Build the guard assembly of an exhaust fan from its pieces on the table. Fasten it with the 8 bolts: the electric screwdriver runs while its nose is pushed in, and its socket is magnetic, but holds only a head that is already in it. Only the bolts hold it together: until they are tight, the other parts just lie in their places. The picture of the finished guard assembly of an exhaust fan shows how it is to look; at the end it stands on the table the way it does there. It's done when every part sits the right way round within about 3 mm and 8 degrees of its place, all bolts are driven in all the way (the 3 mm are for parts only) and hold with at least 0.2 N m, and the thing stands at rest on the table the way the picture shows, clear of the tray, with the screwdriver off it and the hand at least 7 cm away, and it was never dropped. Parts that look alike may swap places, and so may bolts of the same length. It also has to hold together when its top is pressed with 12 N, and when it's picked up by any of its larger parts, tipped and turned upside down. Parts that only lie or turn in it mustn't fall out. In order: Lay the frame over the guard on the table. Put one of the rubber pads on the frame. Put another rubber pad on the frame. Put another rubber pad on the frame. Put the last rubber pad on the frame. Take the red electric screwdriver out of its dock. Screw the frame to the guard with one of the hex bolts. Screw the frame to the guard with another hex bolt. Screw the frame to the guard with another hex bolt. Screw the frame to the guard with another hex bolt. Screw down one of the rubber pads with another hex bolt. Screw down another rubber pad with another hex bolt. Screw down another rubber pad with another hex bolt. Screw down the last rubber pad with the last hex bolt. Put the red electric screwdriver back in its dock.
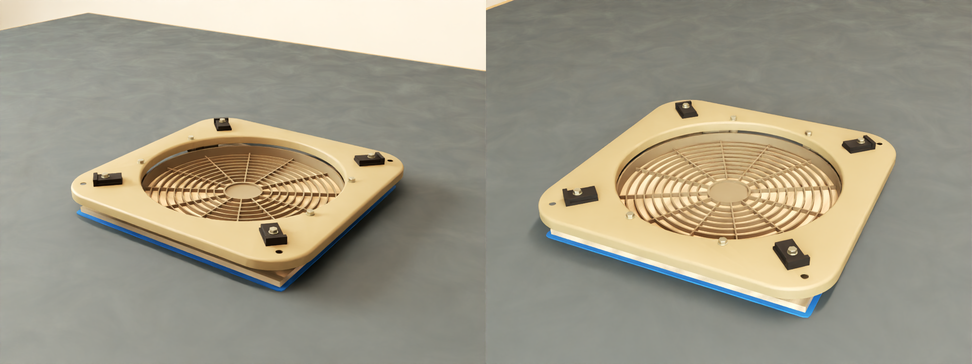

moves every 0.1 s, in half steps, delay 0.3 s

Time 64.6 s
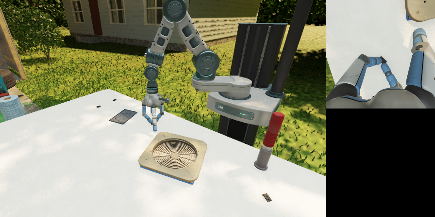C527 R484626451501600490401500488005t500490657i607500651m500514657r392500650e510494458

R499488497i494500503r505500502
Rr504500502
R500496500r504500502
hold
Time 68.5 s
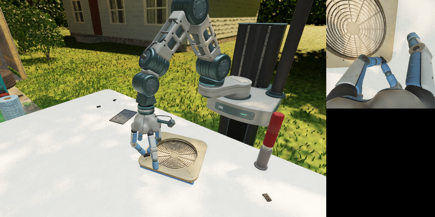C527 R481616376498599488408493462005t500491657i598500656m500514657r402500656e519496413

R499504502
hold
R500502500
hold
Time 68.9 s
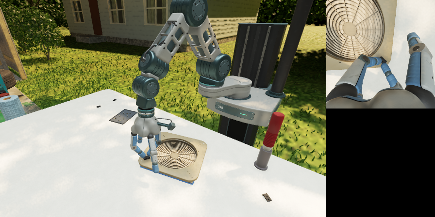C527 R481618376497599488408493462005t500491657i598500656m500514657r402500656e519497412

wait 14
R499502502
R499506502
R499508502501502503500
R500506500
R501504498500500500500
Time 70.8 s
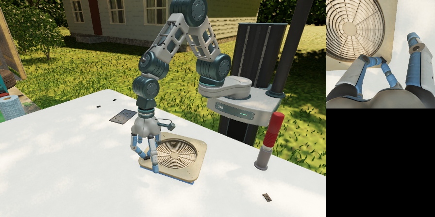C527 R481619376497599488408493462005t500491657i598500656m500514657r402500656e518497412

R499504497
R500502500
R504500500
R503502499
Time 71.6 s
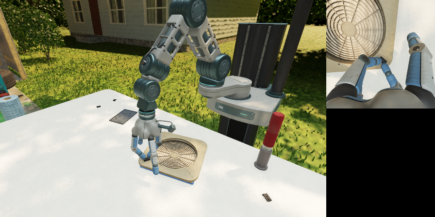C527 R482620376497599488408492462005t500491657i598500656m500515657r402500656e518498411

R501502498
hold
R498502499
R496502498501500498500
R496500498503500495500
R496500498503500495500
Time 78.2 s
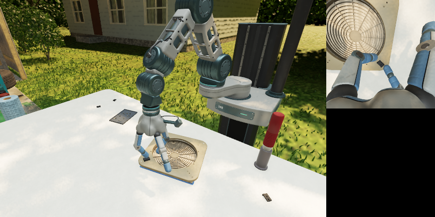C527 R492614371500600491414495450030t500476658i623500638m500525658r376500638e525494410

R593500466504468502500
R592502467504468502500
R591502469504466502500
R591500469504466502500
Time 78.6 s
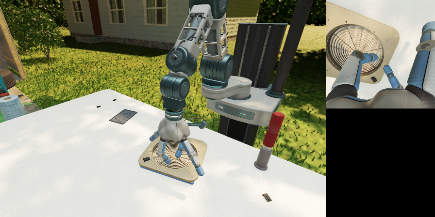C527 R508614365500600493426495433030t500476658i623500638m500525658r376500638e533492406

R592498467502466501500
R593498466503466499500
R592500467504466500500
R592502467504468500500
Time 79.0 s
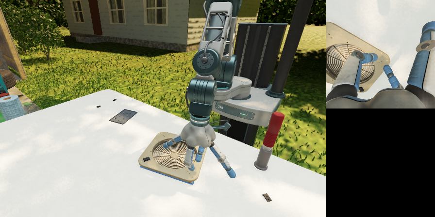C527 R530614358499600495447495415030t500476658i623500638m500525658r376500638e547490400

R592502467502468501500
R590500466502466501500
R591500465503466499500
R592500463503466499500
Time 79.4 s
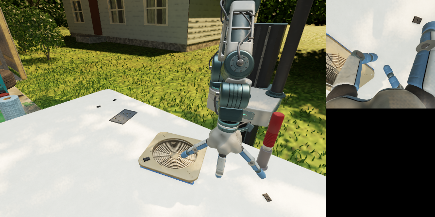C527 R547614352500600497466497406030t500476658i623500638m500525658r376500638e554489395

R589502464503468499500
R582506469502470501500
R567508477502476501500
R548514482500482500500
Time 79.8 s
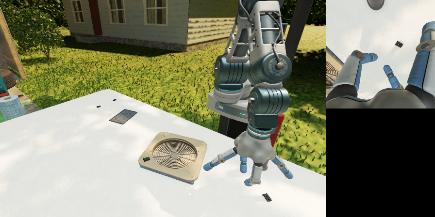C527 R568614344500600499493499400030t500476658i623500638m500525658r376500638e567491387

R529518488501490498500
R512512495501496498500
hold
hold
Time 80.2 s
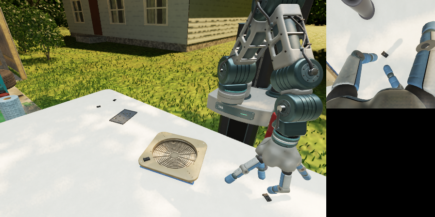C527 R579617340500600500506500400030t500476658i623500638m500525658r376500638e574493382

hold
hold
hold
hold
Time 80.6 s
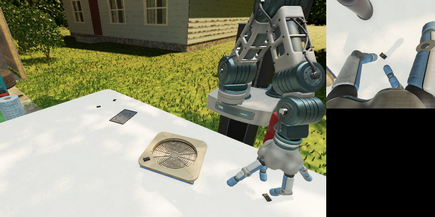C527 R579617340500600500507500400030t500476658i623500638m500525658r376500638e574494382

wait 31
R500502500
R502510496500496500500
R502522492499490502500
R504532488499488502500
R504536488500488500500
R499530493
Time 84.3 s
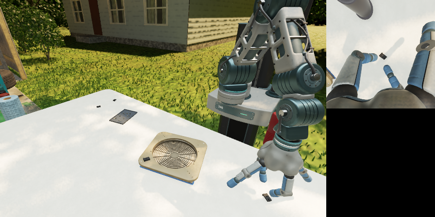C527 R580619339500600501509501400030t500476658i623500638m500525658r376500638e574494381

R497524496498498499500
R497514501
hold
hold
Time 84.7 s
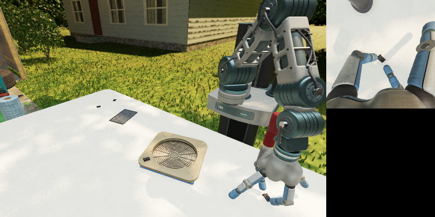C527 R580626337500600500515500401030t500476658i623500638m500525658r376500638e575499374

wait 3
R500500500
R500504500
R501508498
R498508499
R498508499
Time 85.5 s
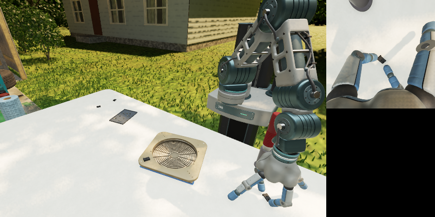C527 R580627337500600500515500401030t500476658i623500638m500525658r376500638e575499374

R500500500
hold
R500500500
hold
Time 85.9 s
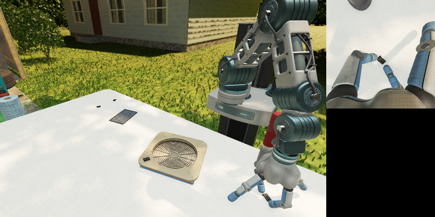C527 R580628337500600500515500401030t500476658i623500638m500524658r376500638e575500373

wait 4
R499498502
R499496502t500504500m500496500
R501496503t500505500m500494500
Rt500506500
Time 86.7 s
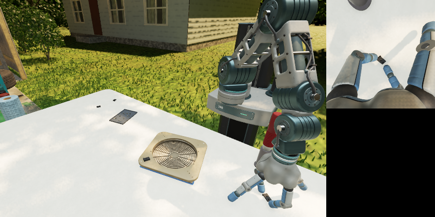C527 R580628337500600500515500401030t500475658i623500638m500525658r376500638e575500373

Rt500506500m500494500
Rt500506500m500494500
Rt500506500m500494500
Rm500494500
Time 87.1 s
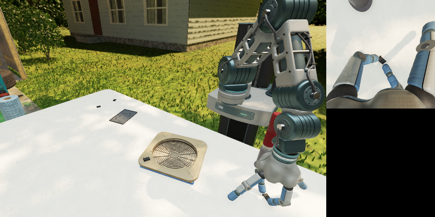C527 R580627338500600500515500401020t500481658i623500638m500519658r376500638e575500374

Rt500500499m500493499
Rm500493499
Rm500492499
R499502502t500501500m500495499
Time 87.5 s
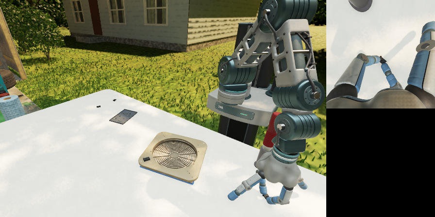C527 R580627338500600500515500401011t500485659i623500638m500515659r376500638e575499374

Rt500505498i499500501m500493496r502500502
Rt500509495i496500504m500487491r505500505
Rt500512494i493500506m500482488r507500506
Rr507500506
Ri493500505r507500505
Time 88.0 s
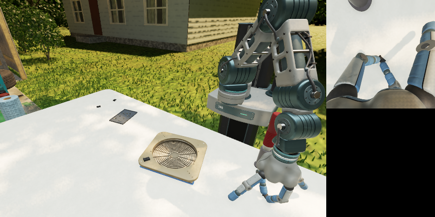C527 R580627337500600500515500401005t500486657i623500639m500510658r376500638e575499374

Ri493500505r507500505
Ri493500505r507500505
Ri493500505r507500505
Ri493500505r507500505
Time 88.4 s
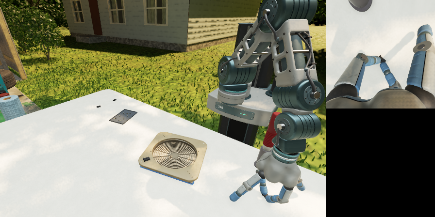C527 R580627338500600500515500401005t500487657i616500645m500511658r385500645e575499374

R499496502i493500504r507500504
R497490501i493500504r506500504
R498486499i494500503
R501486498i494500503r504500502
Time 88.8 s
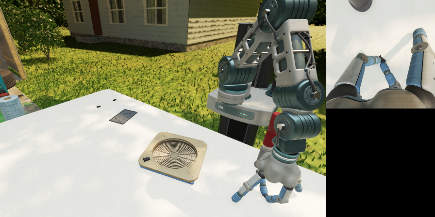C527 R580627338500600500515500401005t500487657i608500651m500511658r392500651e575499374

R501486498i495500502r501500500
R500488500i496500502r499500499
Rr501500500
Rr503500501
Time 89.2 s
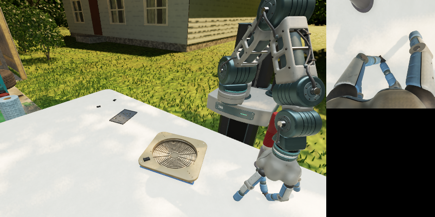C527 R580624337500600500515500401005t500487657i601500654m500510658r398500654e575498376

Rr504500502
Rr504500502
hold
hold
hold
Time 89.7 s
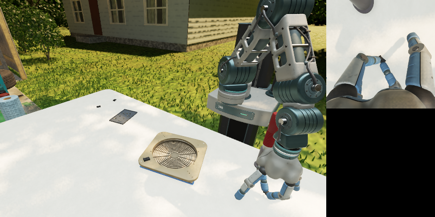C527 R580623338500600500515500401005t500487657i598500656m500510658r402500656e575497377

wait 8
R500498500
R498486499
R498466499
R479456509500506500500
R447460524500518500500
R421474537500528500500
